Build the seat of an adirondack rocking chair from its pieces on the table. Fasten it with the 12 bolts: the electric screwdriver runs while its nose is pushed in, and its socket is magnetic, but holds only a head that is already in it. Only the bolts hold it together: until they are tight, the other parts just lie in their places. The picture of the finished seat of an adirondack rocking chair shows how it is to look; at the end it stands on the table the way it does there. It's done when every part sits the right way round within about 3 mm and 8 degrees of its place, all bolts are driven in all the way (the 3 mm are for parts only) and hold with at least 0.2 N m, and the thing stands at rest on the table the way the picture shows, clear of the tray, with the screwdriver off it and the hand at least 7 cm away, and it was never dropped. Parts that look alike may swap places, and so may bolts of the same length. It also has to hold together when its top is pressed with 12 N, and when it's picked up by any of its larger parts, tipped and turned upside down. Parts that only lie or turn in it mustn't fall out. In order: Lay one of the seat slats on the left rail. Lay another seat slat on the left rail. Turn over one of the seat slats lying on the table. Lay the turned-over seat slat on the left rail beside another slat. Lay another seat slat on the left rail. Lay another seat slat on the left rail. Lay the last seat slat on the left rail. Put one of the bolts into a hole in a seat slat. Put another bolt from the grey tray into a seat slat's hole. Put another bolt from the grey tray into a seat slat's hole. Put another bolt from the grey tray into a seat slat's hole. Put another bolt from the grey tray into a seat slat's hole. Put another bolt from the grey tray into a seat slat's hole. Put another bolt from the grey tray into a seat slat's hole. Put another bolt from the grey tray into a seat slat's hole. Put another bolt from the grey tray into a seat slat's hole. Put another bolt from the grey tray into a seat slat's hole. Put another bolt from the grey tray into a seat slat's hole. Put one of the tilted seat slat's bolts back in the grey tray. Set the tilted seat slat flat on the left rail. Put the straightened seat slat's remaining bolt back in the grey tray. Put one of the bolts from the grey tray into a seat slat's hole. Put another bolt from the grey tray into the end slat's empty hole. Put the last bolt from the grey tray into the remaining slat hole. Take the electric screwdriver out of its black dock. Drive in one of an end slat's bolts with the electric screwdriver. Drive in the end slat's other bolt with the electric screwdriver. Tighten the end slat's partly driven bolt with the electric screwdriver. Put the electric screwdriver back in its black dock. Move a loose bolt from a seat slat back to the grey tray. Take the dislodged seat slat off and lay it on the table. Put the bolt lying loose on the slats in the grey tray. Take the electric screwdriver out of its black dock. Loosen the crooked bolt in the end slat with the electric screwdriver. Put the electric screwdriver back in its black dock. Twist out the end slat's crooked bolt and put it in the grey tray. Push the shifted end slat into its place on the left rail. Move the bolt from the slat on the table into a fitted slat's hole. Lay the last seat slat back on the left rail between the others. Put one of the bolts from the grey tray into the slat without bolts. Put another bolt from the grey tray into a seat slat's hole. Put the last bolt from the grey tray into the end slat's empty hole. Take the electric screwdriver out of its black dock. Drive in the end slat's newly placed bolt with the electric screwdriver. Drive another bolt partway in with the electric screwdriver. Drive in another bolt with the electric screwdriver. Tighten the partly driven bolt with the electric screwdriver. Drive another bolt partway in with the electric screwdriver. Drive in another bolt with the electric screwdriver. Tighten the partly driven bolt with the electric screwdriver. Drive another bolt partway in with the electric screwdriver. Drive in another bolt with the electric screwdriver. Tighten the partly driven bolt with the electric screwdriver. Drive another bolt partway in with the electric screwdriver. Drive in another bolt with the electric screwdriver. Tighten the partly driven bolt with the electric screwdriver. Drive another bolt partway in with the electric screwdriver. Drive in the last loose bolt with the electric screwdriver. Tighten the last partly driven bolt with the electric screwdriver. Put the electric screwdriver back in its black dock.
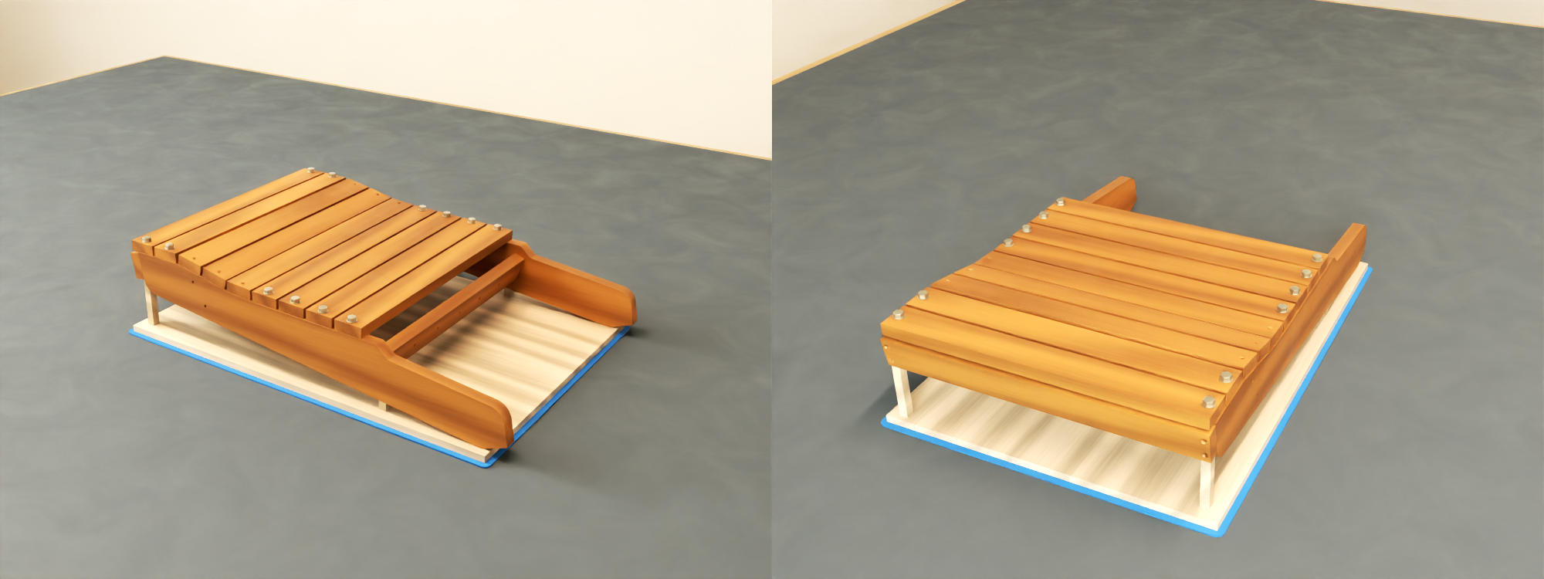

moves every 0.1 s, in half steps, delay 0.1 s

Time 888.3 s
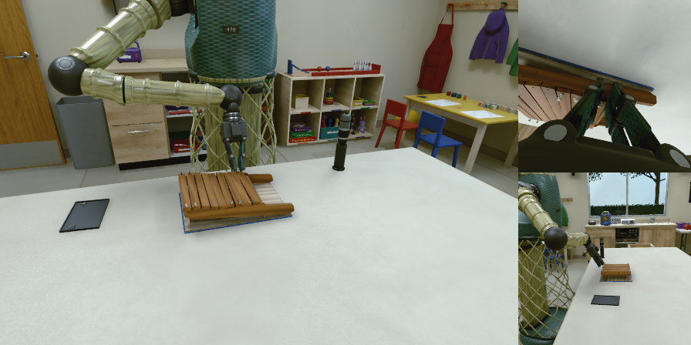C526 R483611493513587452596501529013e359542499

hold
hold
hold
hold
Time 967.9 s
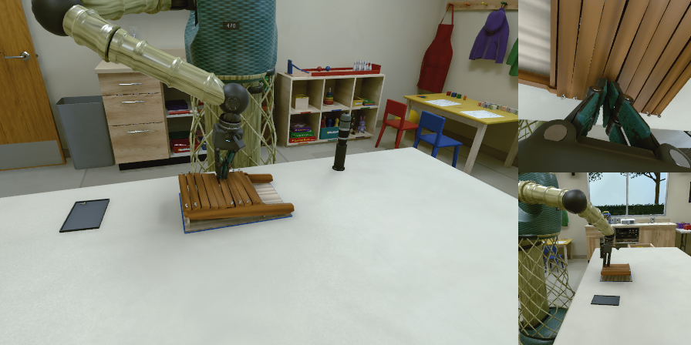C526 R472607476482598507405485472007e374498477

hold
hold
hold
hold
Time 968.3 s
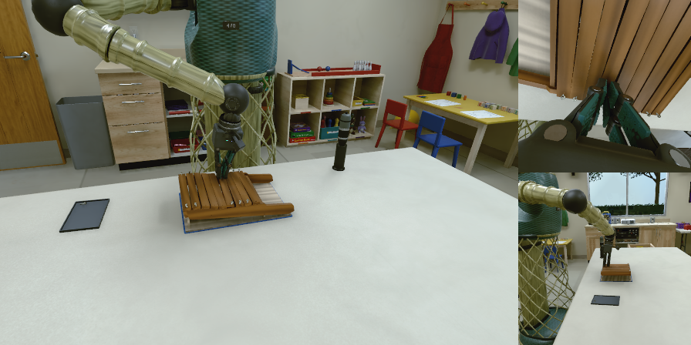C526 R472607476482598507405484472007e374498477

hold
hold
hold
R500498498
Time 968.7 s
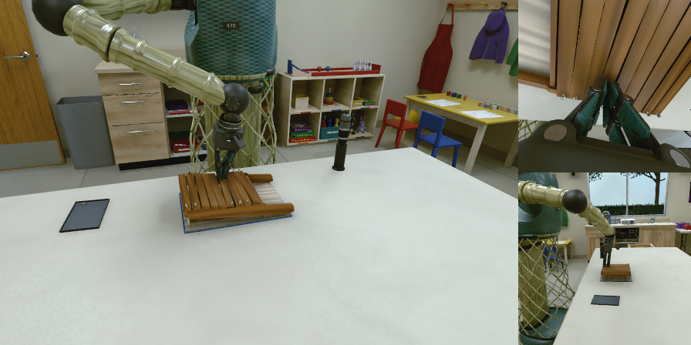C526 R472607476481598507405484472006e375498477

R500496498
hold
R502496500
hold
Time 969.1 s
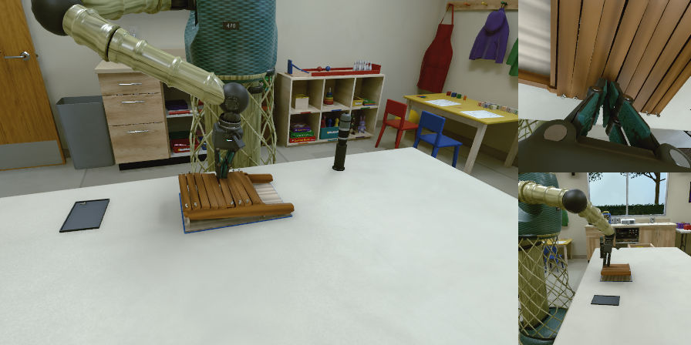C526 R472606476482598507405484472007e374498477

hold
hold
hold
hold
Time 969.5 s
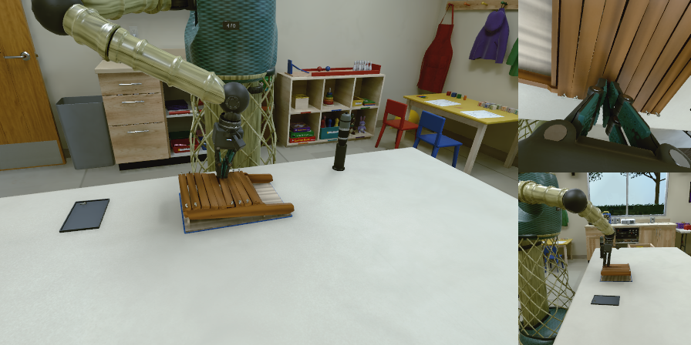C526 R472606476482598507405484472006e374498477

hold
hold
hold
hold
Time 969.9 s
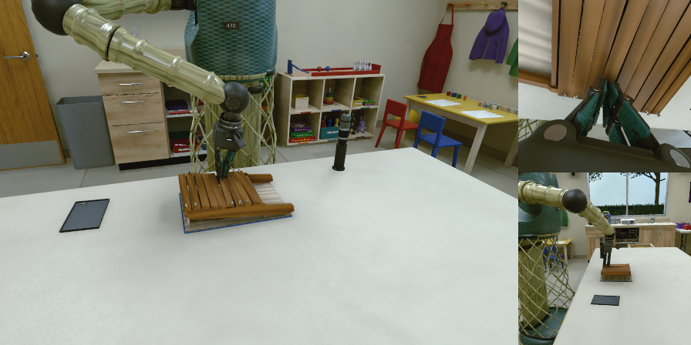C526 R472606476482598507405484472006e374498477

hold
hold
hold
hold
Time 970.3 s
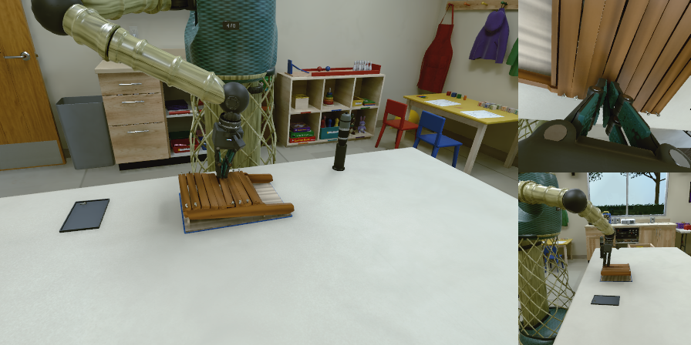C526 R472606476482598507405484472006e374498477

hold
hold
hold
hold
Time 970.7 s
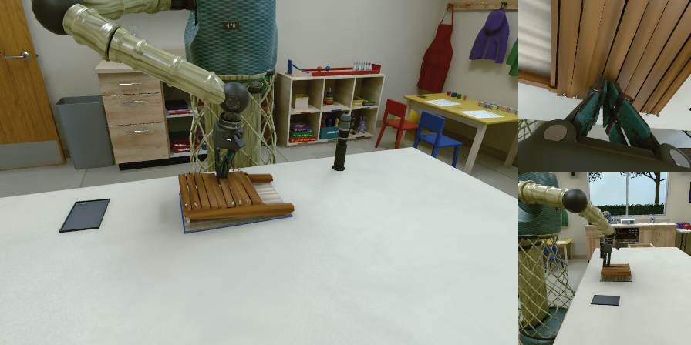C526 R472606476481598507405484472007e375497477

hold
hold
hold
hold
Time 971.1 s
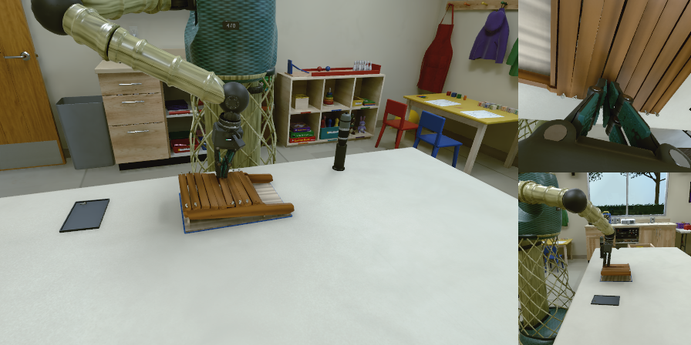C526 R472606476481598507405484472007e374497477

hold
hold
hold
hold
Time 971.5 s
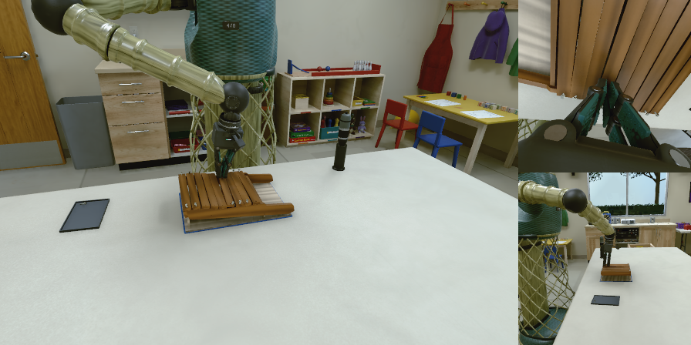C526 R472606476481598507405484472007e374497477

hold
hold
hold
hold
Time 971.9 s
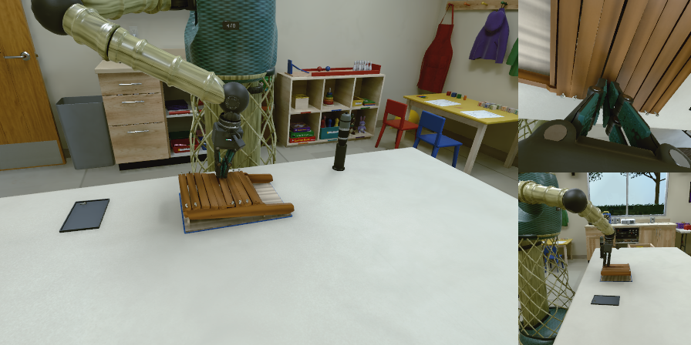C526 R472606476481598507405484471007e374497477

hold
hold
hold
hold
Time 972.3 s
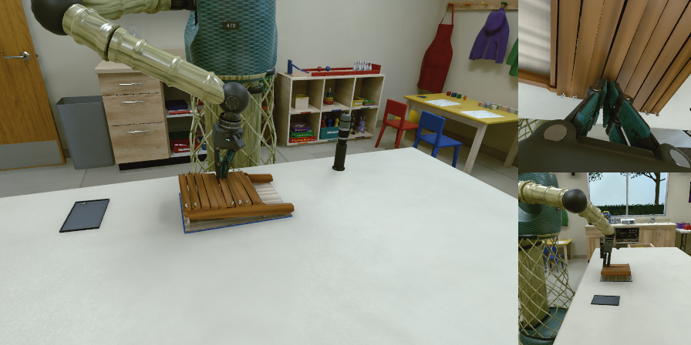C526 R472606476481598508405484472007e374497477

hold
R502500500
hold
hold
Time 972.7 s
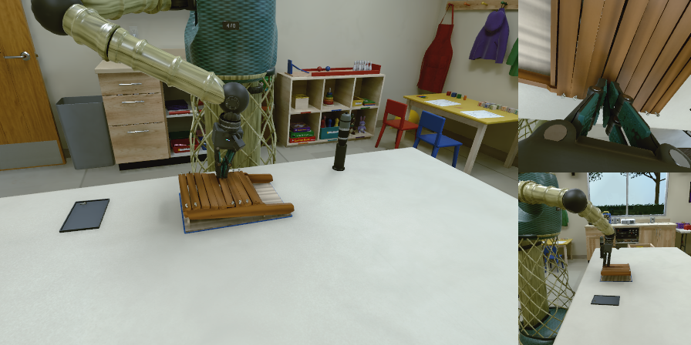C526 R472606476481598507405484472006e374498477

hold
hold
hold
hold
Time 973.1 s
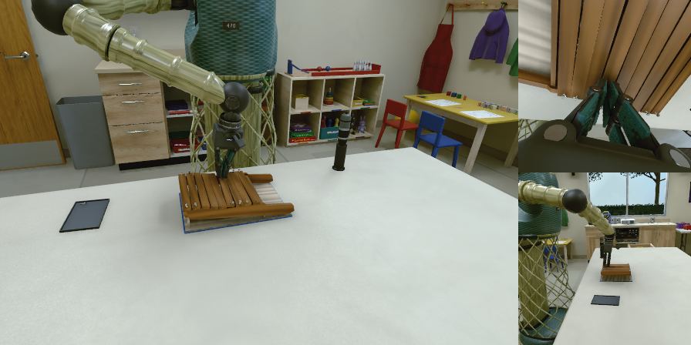C526 R472606476482598507405484472006e374498477

hold
hold
hold
R500500500504500502500
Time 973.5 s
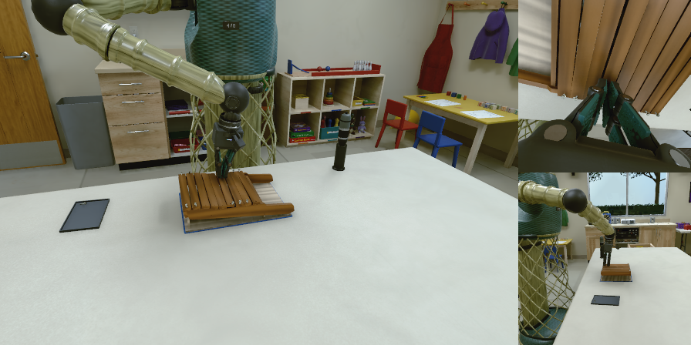C526 R472606476482598507405484472006e374498477

R500502500508500502500
R500502500508502502500
R500502500508502503500
R500500498508502503500
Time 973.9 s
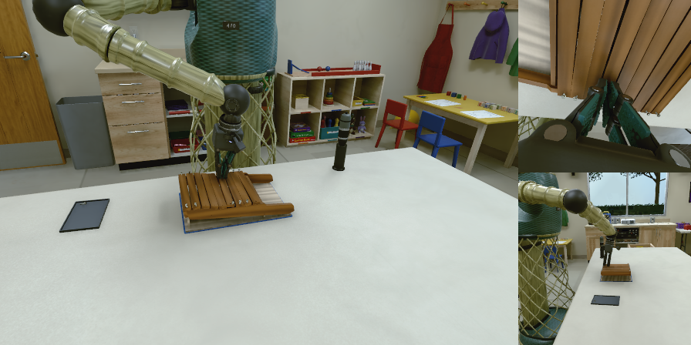C526 R472607476481597512405485472006e375498477

R500500498510502503500
R502500500510502503500
R502500500508500502500
R502500500508500502500
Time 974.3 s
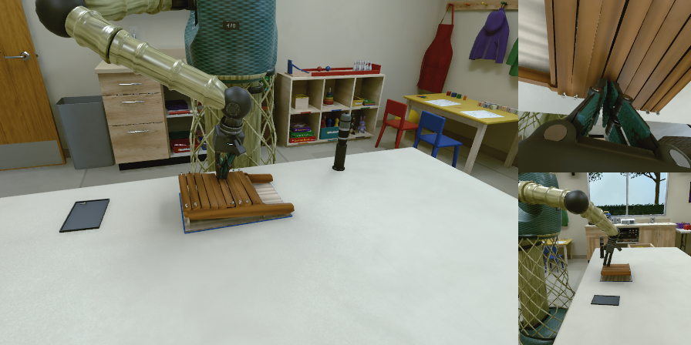C526 R472606475478596520405484472006e377499477

R500500498508502503500
R500500498508502503500
R502500498508502502500
R502500498508502502500
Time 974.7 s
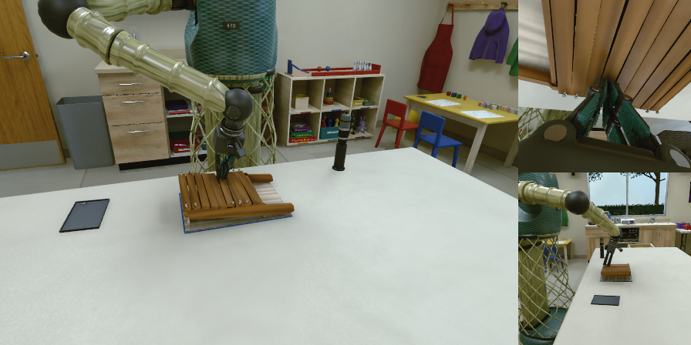C526 R472606475477594526405484472006e378499476

R502500500508500502500
R502500500504500502500
hold
hold
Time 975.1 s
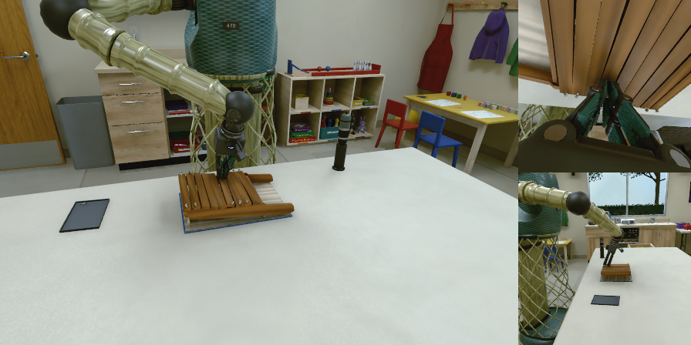C526 R473606475476592530405484472006e380500476

hold
hold
hold
hold
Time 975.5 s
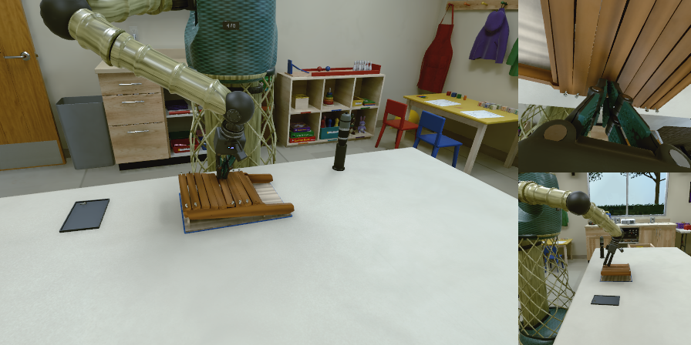C526 R473606475476592530405484472006e380500476

hold
hold
hold
hold
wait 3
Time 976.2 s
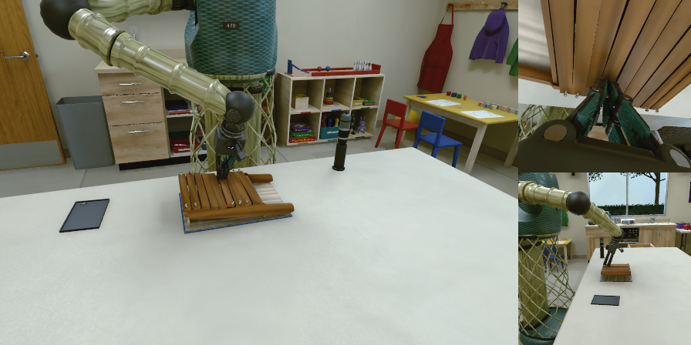C526 R473606475476592530405484472006e380500476

hold
hold
hold
hold
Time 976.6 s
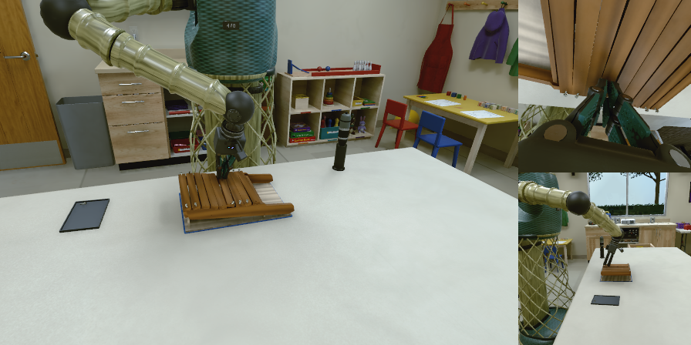C526 R473606475476592530405484472006e380500476

hold
hold
hold
hold
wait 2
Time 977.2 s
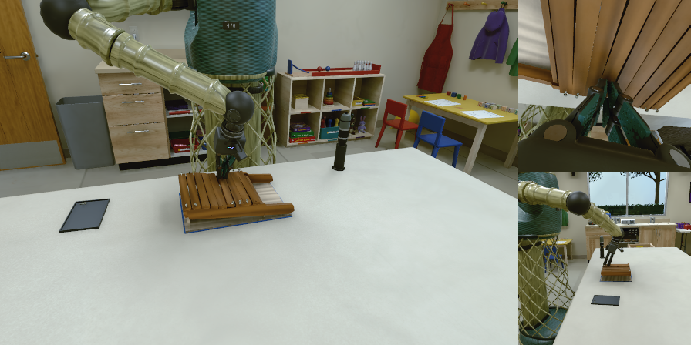C526 R473606475476592530405484472006e380500476

hold
hold
hold
hold
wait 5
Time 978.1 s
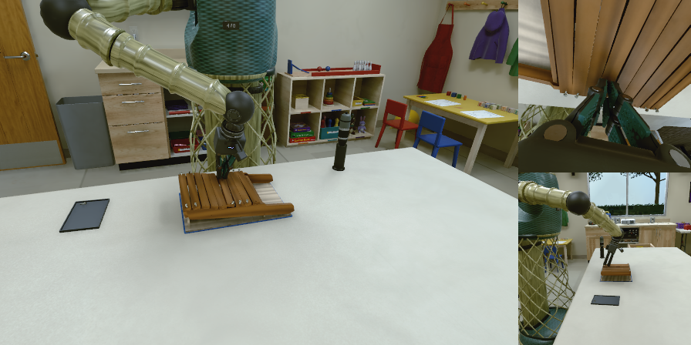C526 R473606475476592530405484472006e380500476

hold
hold
hold
hold
hold
